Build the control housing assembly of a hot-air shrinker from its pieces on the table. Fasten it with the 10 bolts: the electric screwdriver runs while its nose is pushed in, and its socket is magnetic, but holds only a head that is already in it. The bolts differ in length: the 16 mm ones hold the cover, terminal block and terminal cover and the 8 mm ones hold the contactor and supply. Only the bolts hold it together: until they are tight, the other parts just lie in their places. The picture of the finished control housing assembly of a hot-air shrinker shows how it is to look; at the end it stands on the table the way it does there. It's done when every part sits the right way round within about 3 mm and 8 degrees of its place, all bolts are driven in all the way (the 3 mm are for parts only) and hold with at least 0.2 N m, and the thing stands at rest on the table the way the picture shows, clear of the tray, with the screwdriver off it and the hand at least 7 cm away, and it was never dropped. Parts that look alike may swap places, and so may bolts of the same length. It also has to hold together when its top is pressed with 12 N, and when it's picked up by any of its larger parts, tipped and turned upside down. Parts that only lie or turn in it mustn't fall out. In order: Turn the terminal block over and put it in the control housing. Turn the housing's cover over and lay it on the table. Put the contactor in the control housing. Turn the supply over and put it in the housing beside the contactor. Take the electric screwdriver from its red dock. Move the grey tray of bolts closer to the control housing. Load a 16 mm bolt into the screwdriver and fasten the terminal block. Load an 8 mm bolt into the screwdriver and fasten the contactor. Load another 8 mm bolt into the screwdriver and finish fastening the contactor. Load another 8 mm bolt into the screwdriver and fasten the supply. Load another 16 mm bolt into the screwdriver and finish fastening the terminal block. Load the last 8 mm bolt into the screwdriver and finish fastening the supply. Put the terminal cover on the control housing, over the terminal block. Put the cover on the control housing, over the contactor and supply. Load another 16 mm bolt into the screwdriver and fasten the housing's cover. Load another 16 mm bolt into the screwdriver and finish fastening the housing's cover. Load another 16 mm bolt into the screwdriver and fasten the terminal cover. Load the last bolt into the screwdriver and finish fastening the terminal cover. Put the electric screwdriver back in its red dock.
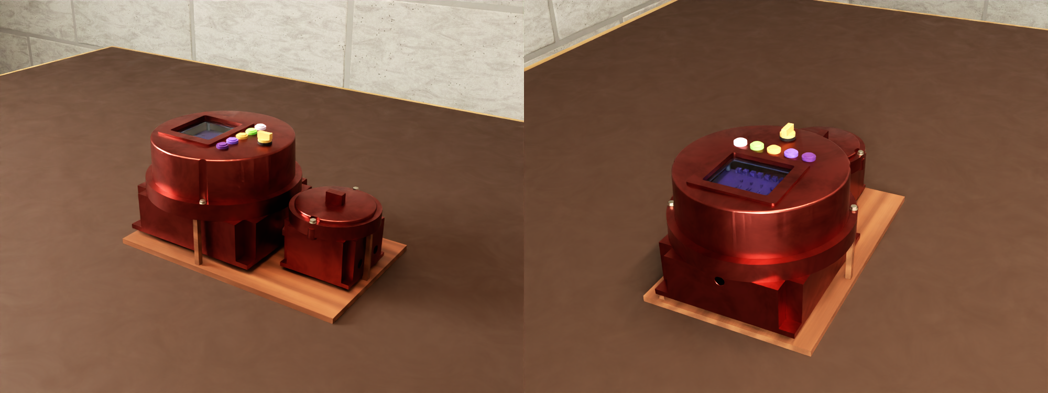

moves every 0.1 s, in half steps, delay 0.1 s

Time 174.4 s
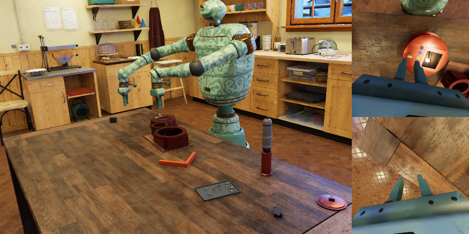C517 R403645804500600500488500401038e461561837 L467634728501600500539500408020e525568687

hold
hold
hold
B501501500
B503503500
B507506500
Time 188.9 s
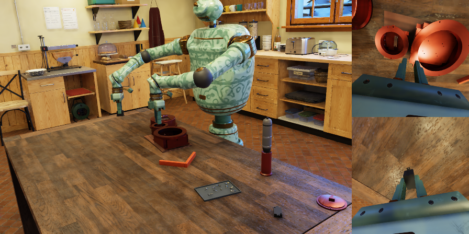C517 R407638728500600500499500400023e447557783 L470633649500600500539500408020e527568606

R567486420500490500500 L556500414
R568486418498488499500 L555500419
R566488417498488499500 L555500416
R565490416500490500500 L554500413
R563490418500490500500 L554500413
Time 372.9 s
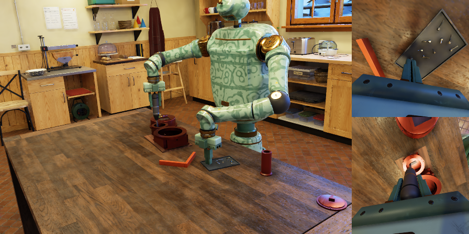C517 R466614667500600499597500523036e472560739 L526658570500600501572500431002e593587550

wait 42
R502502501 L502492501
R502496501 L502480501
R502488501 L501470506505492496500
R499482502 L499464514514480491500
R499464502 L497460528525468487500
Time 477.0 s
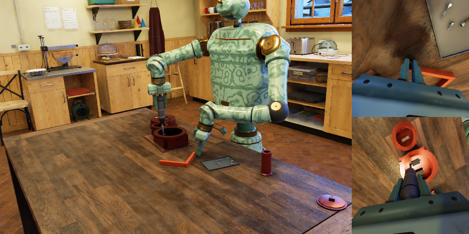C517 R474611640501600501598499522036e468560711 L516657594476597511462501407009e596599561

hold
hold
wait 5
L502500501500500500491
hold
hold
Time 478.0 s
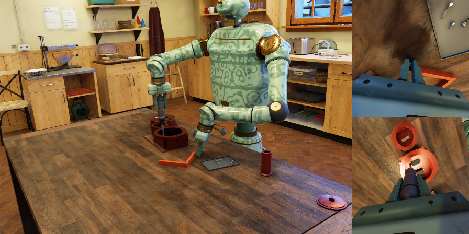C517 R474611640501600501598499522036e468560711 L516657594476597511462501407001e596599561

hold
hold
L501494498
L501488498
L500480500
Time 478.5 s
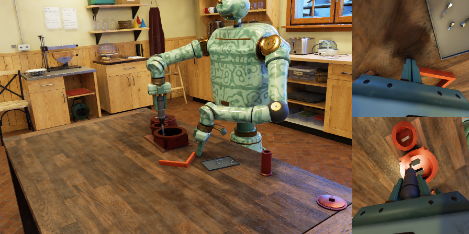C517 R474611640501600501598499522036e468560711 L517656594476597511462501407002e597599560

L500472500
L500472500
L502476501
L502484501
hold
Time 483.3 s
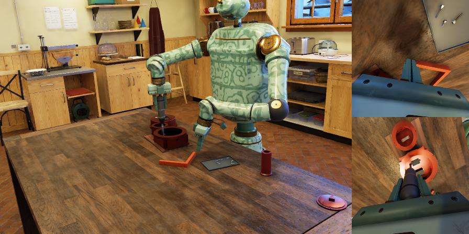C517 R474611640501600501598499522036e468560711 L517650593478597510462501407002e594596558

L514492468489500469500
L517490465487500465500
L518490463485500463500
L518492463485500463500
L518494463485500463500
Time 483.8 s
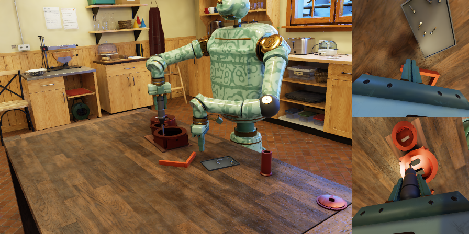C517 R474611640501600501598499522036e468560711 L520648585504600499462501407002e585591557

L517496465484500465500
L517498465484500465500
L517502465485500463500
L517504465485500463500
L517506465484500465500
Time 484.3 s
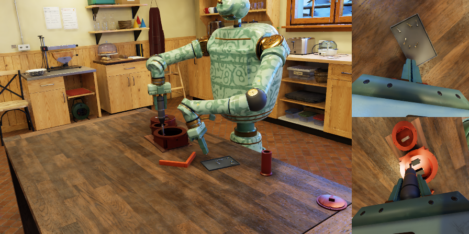C517 R474611640501600501598499522036e468560711 L525648575540591485463501407002e569584560

L516508467486502466500
L516512469487502467500
L515512471487500470500e458494536
L510514480490500480500
L503518490
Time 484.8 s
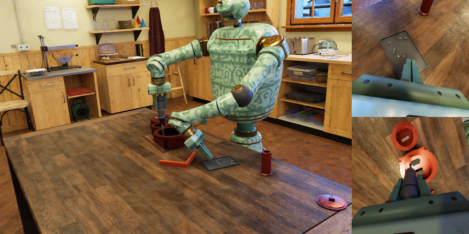C517 R474611640501600501598499522036e468560711 L529651566564572475463501407002e558582569

L501518498
L502510501
L502506501
L502506501
hold
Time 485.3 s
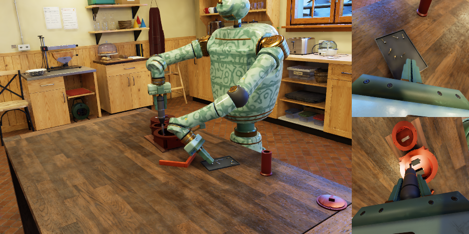C517 R474611640501600501598499522036e468560711 L529655565565571474462501407002e558584571

L502500501498500499514
L502500501498500499508
hold
hold
hold
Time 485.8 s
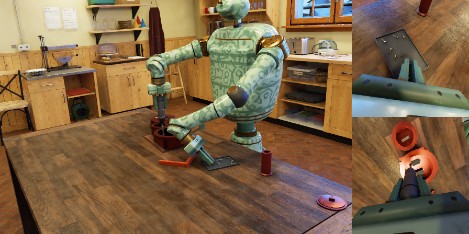C517 R474611640501600501598499522036e468560711 L529655566566570473462500407010e557584572

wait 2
L500492500
L500482500
L501476498
L503476500
L500480500502500507500e504478475
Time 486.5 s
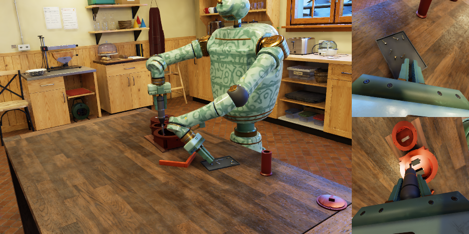C517 R474611640501600501598499522036e468560711 L529652565566571473462500407010e558582569

L499492502505500514500
L499500502510500523500
L498502503516498535500
L495500504517500541500
L495500504518500542500
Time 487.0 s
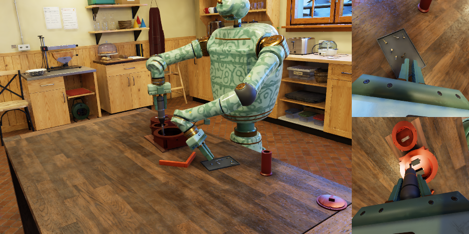C517 R474611640501600501598499522036e468560711 L528650566549585480462500407010e569580557

L495498504518500542500
L495496504517500543500
L495498504517500543500e582518475
L493498502517500541500
L494502501514500531500
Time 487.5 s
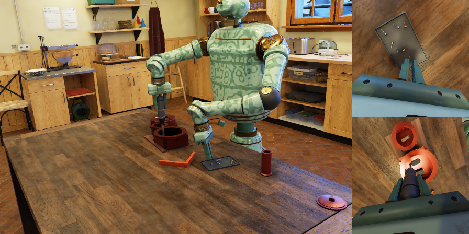C517 R474611640501600501598499522036e468560711 L526650567512599495462500408010e590584549

L497512500508500519500
L499514502
hold
L502502501
hold
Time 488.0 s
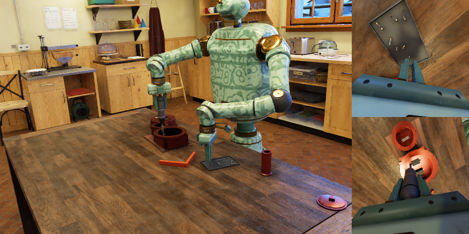C517 R474611640501600501598499522036e468560711 L525652567501600500462500407010e595585549

hold
L502498501
hold
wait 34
L502500501502504501500
L503500502502512501500
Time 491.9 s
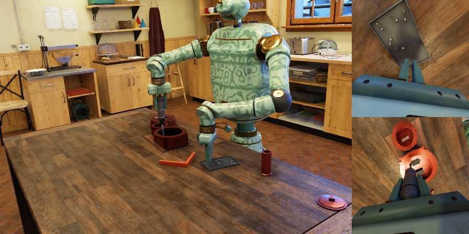C517 R474611640501600501598499522036e468560711 L526652567500600500461501408010e595585549

L502500504500522500500
L502500507500536500500
L501498508502542501500
L502498507502534501500
L505500504500520500500
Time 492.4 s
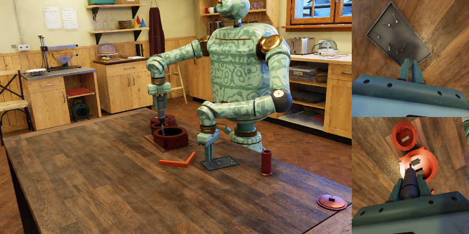C517 R474611640501600501598499522036e468560711 L526652569500600501436501423010e595585549

L503500502
hold
L500498500
hold
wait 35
L502502501
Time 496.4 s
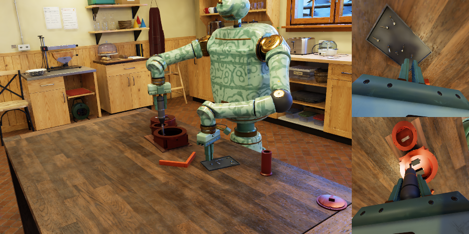C517 R474611640501600501598499522036e468560711 L526652569500600501434501425010e595585549

L500508500500498500500
L500514500
L501518498497496500500
L501518498497496500500
L502512501
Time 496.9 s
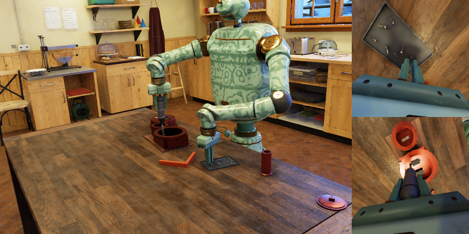C517 R474611640501600501598499522036e468560711 L526656568500600500436500423010e595587550

L500506503
L499504502
L499504502
L500504500
L501504498
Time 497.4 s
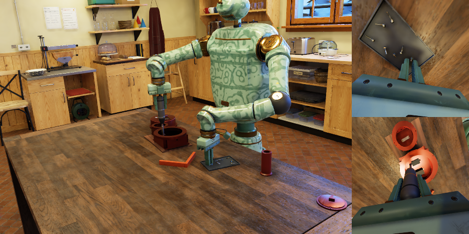C517 R474611640501600501598499522036e468560711 L526658569500600500436500424009e594588550

hold
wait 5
L503502500
L501500498
hold
hold
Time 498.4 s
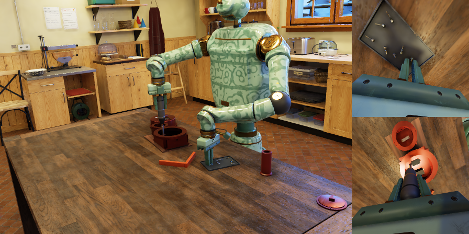C517 R474611640501600501598499522036e468560711 L526658568500600500436500424009e595588550

hold
hold
hold
L502500501
L502500501500500500491
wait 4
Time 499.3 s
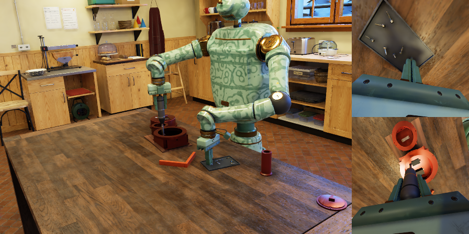C517 R474611640501600501598499522036e468560711 L526658568500600500436500424002e595588550

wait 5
R502490501 L500492500
R500476500 L500480500
R501454498 L500470503500490500500
R504430498 L500466510500474500500
R509428494e494460491 L498466516500454500500
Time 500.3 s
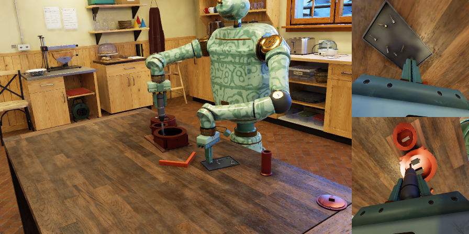C517 R475605639501600501598499522036e467554711 L526653569500600500440500420002e595586549

R517446488 L494468521500434500500
R523464480 L494472528501418498500
R528478473 L494472531503412492500
R532484472 L496472532505412486500
R533486473 L498476532507416480500
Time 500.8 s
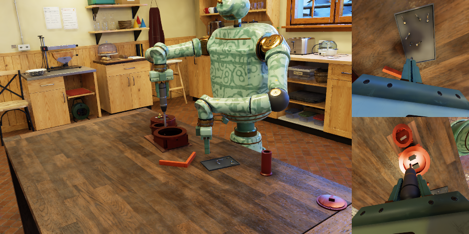C517 R480594635501600501598499522036e467548704 L524645575503600502504502400002e589583549

R532486472 L500478533511418476500
R532486472 L500478533513420473500
R531486473 L498480532518426473500
R531484476497498500500 L497482533524428475500
R532486474 L498484536531432479500e506506499
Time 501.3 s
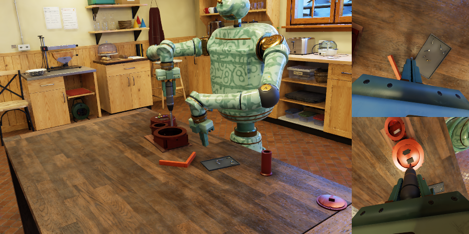C517 R488591627501600501597499522036e468545695 L524640584519596523571503429002e582579549

R531484473 L496486535536436482500
R530484470 L493488532539438485500
R532486472 L491488531540440488500
R533486473 L488490531540440490500
R533484473 L487488530542438494500
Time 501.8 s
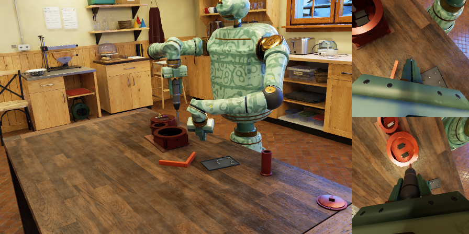C517 R496588619501600500597499523036e471541686 L522636593508578562598504483002e590583549

R533486473 L485486529542440502500
R533488473e518494463 L484488528541440509500
R533486473499500502500 L483490525541438516500
R533486473 L483490522541438519500
R533484473 L483490519538440519500
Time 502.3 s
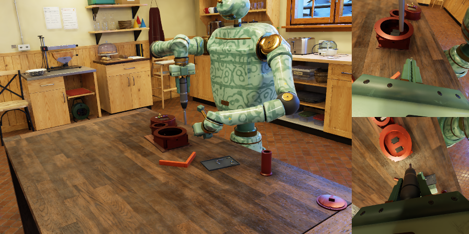C517 R505585612500600500597500523036e476539676 L517633600464548580592504540002e610592553

R531482473 L483490515534446518500
R531484473 L490494510526456515500
R532486472 L495496506517468511500
R527494478 L496498505508482506500
R514506488
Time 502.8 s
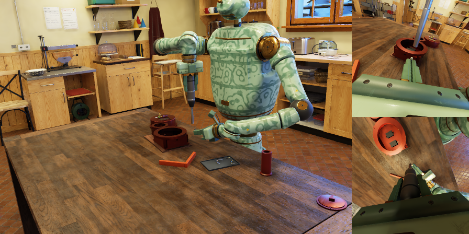C517 R514582604500600500597500523036e481535668 L514632603429523567568499573002e623600563

R504514498
R499512502
R499508502
R500506500e498514499
L502498501
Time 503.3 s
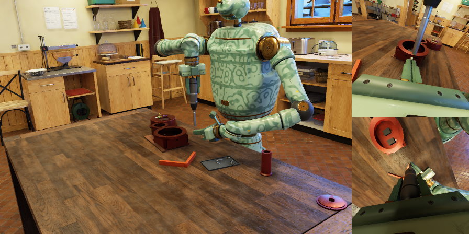C517 R514585603500600500597500523036e481539667 L514632603428523566568499574002e623601563

hold
R502496501
L502498501
hold
hold
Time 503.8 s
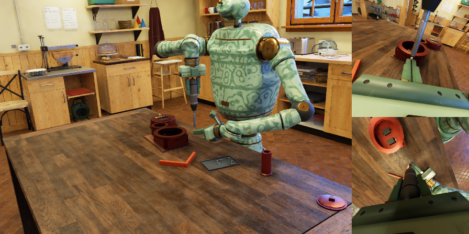C517 R514586603500600500597500523036e481539667 L514632603428523566568499574002e623601562

hold
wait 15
R499502502
R499506502
R500506503
R500504503
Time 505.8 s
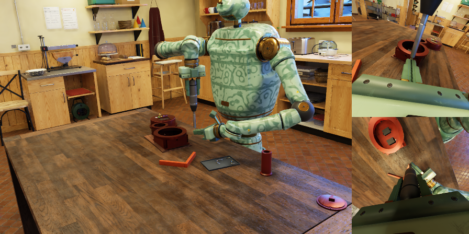C517 R514587603500600500597500523036e481540668 L514632603428523566568499574002e623601562

hold
R500500500
R500502500
R502504501500496500500
R502502501500470500500 L500498500502500501500
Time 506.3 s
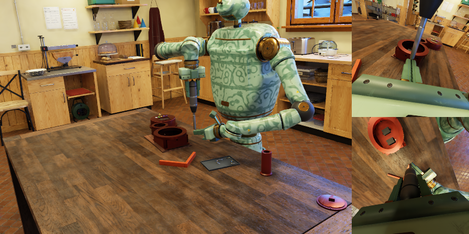C517 R514589603500600500597500524036e481541668 L514632603428523566568499574002e623601562

R500500500500440500500 L500496500
R500500500500424500500
R500500500500422500500e505536496
R500500500500422500500
R500500500500422500500
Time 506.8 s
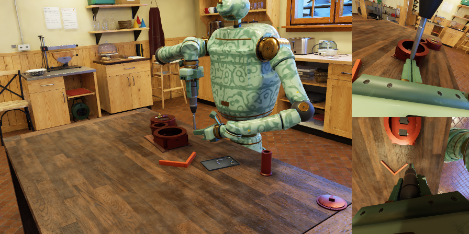C517 R514588603500600500562500579036e482548667 L514632603428523566568499574002e623601562

R500502500500422500500
R500502500500428500500e509532494
R502500501500480500500
R502500501500542500500
R502500501500574500500
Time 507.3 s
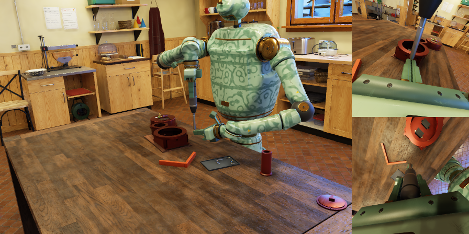C517 R514589603500600500530500595036e483553666 L514632603428523566568499574002e623601562

R502500501500580500500e495474504
R502500501500580500500
R500500503500578500500
R500498503500578500500
R502494501502576501500e499470502
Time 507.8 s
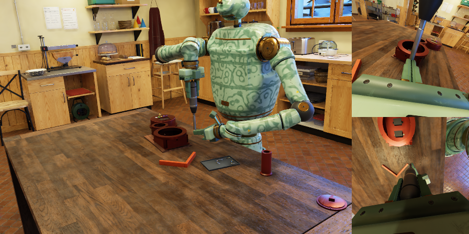C517 R514589603501600500590500543036e481543668 L514632603428522566568499574002e623601563

R502494501502548501500 L502498501
R502494501
R500494503500504500500
hold
hold
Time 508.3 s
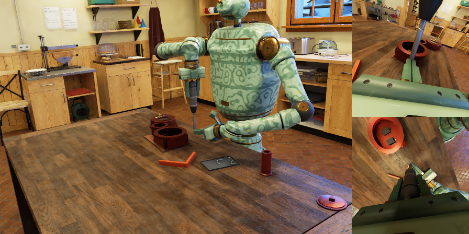C517 R514589603501600500597499522036e481541668 L514631603428522566568499574001e623601563

hold
hold
hold
hold
hold
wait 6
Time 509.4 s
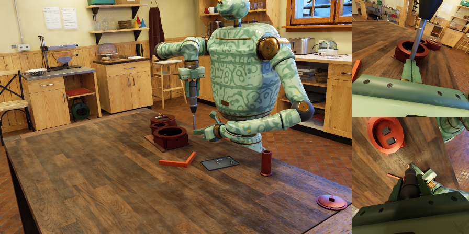C517 R514589603501600500597499523036e481541668 L514632603428522566568499574001e623601563

hold
L502500501500500500515
L502500501500500500508
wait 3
R502488501 L506500495
R502476501 L515500487
R490474513 L521502486490514497500
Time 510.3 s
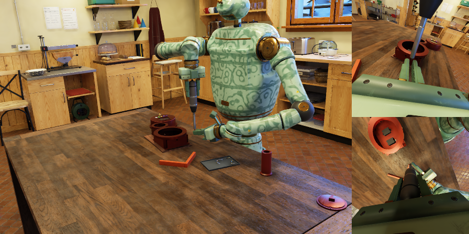C517 R514587603500600500597500523036e481539668 L515632602428522566568499574008e624600563

R470480533 L522506491477536490500
R446492551 L520510493469552484500e443464449
R431504563 L519510492462560481500
R428514568 L520510490458562483500
R427518573 L523510487457564484500
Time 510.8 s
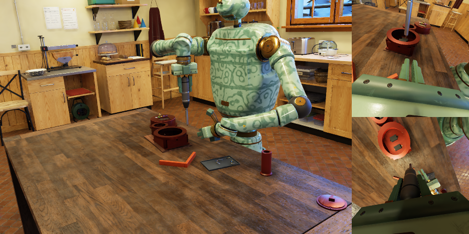C517 R502585615500600500597500523036e472540683 L520634599461547580591505541008e610591551

R427520573e471530584 L521510486457564487500
R428522571 L519508485456564494500
R428524568501500498500 L518506483456564502500
R430524565 L515506481454564508500
R443532552 L513506480456566512500
